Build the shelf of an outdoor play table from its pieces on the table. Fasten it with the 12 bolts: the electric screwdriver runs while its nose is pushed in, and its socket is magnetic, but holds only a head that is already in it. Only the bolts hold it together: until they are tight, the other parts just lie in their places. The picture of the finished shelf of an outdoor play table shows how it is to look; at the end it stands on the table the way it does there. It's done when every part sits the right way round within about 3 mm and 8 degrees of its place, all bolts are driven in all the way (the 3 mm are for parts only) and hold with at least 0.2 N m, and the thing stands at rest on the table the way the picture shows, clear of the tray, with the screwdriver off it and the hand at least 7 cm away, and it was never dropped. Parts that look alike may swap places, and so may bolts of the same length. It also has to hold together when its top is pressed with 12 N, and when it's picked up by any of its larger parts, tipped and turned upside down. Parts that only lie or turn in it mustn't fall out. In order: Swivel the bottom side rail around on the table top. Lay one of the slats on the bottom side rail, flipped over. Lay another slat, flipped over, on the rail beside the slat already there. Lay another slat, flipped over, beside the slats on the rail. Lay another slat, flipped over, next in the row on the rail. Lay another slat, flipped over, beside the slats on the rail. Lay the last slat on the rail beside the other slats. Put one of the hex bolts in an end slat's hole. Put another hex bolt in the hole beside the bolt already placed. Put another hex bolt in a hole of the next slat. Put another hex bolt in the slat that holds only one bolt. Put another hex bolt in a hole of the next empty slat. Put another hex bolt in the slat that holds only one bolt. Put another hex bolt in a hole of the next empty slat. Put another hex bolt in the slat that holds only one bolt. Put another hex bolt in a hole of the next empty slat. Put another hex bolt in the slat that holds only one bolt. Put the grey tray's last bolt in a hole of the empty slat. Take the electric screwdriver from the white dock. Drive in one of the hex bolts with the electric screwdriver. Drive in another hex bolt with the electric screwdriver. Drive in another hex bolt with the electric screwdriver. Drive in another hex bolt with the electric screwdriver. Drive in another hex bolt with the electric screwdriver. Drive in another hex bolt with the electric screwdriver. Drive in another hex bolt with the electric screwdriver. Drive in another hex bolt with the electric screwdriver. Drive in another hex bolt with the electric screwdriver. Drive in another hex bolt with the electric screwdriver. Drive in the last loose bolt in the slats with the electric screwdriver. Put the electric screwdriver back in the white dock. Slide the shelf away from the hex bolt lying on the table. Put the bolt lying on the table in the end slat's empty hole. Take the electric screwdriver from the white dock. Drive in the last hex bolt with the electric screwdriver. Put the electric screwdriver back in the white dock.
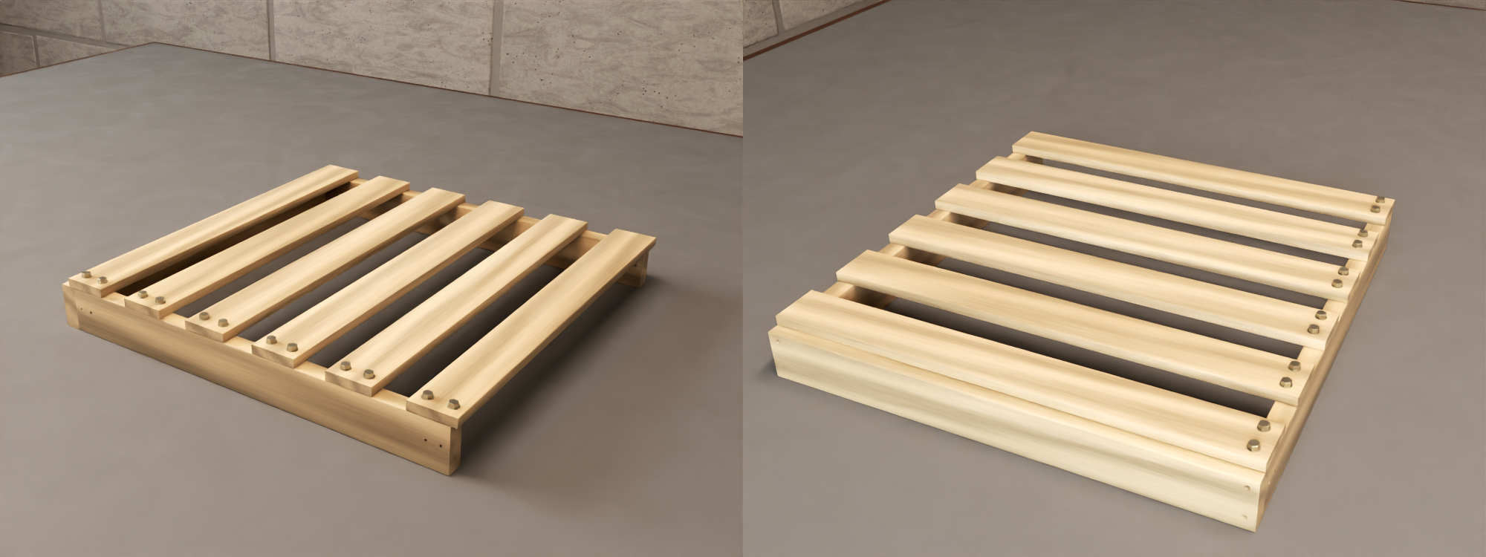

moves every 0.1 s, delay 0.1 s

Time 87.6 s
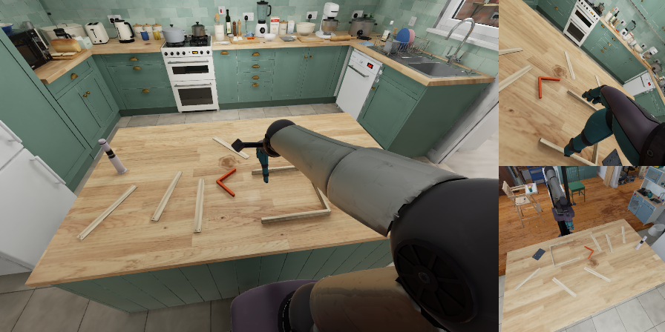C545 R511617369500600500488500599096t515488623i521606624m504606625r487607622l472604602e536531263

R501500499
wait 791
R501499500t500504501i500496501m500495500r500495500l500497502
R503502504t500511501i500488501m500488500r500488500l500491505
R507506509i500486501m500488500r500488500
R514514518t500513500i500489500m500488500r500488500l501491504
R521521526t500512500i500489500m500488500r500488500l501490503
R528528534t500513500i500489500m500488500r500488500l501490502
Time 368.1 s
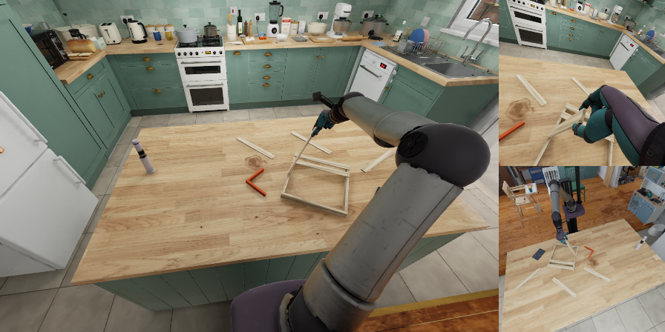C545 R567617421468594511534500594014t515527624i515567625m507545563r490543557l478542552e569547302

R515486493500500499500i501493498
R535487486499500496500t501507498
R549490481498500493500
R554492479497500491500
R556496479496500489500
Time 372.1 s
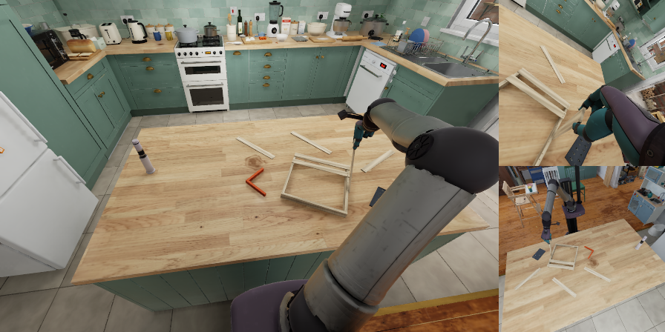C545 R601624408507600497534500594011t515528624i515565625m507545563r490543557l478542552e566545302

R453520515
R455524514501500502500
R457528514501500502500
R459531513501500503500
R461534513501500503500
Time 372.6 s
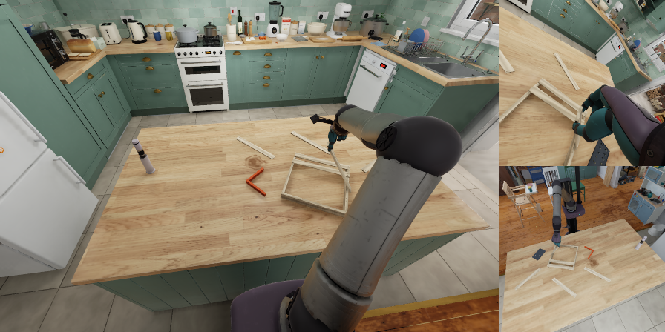C545 R586633413504600499534500594012t515528624i515565625m507545563r490543557l478542552e563546307

R464538512
R467540511501500502500
R470543510
R473544508
R477544507e483519527
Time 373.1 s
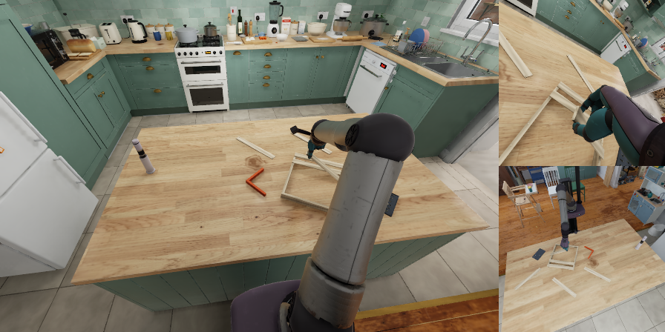C545 R569652420500600500534500594012t515528624i515565625m507545563r490543557l478542552e554553320

R480542506
R485537505
R488531503
R492524502
R494520501
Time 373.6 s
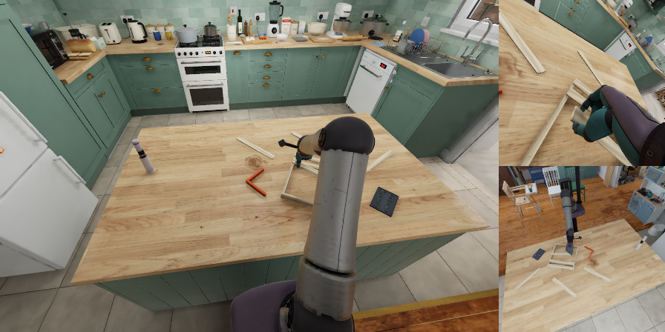C545 R562670422500600500534500594012t515528624i515565625m507545563r490543557l478542552e548561329

R496518501
R496518500
R497518500
R497518500
R498517500
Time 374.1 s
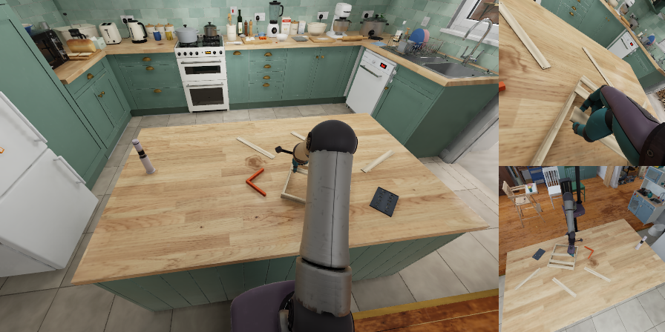C545 R560679423500600500534500594012t515528624i515565625m507545563r490543557l478542552e544566334

R498515500
R496513500
R496509501
R496505500
R497502500
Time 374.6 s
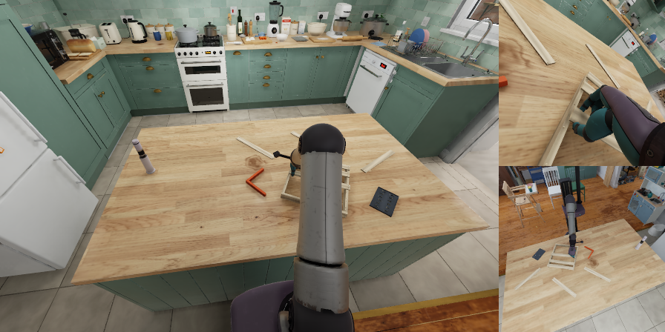C545 R558684424500600500534500594012t515528624i515565625m507545563r490543557l478541552e541569336

hold
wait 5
Rt500504499i501497499
Rt501500500i500499500
Rt500498500i500502500
Rt500496500i500504500
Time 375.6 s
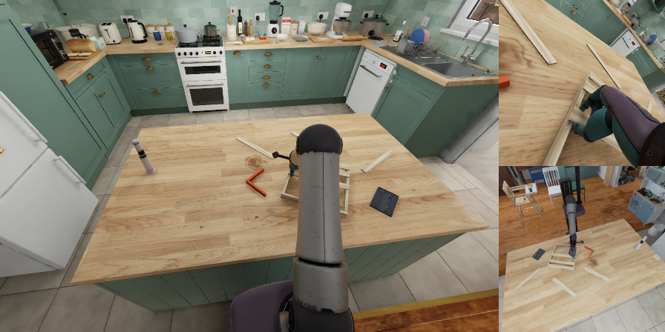C545 R558685424501600500534500594013t516527624i515566625m507545563r490543557l478542552e540569337

Rt500489500i500511500m500500502r500499502l500499502
Rm500499506r500498503l501498503
Rt500493500m500500506r500497504l501498503
Rm500500506r500497504l501498503
Rm500499505r500498503l501498503
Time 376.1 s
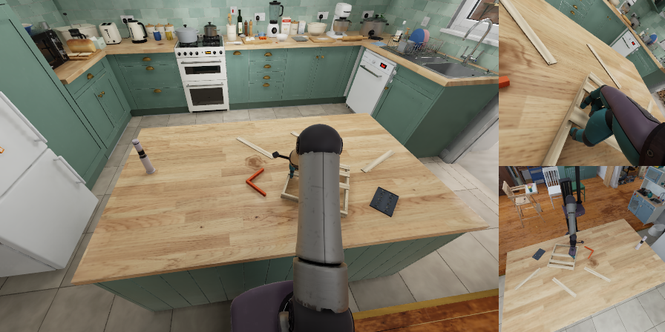C545 R558685424500600500534500594029t515517624i515577625m507544570r490539561l479539555e541569337

Rr500500502l500500502
Rm500500502r500500502l500500502
hold
Rm500500501r500500502l500500502
Rr500501501
Rr500501501
Rr500501501l500501501
hold
R500498499
R500495499
